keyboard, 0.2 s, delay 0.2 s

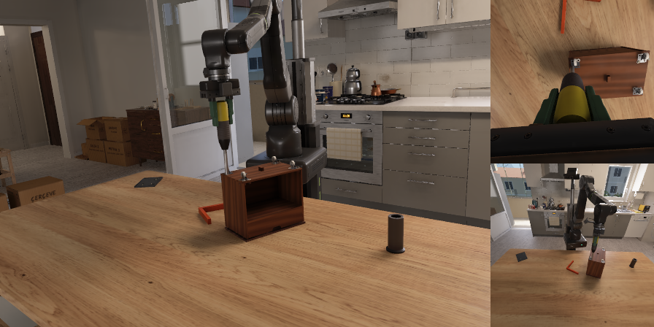R -79 155 1226, 0 100 1, 85 0 53, 38. Base. Camera 503, -2 23 97, 100 7 0

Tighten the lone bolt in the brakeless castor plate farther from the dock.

> x10
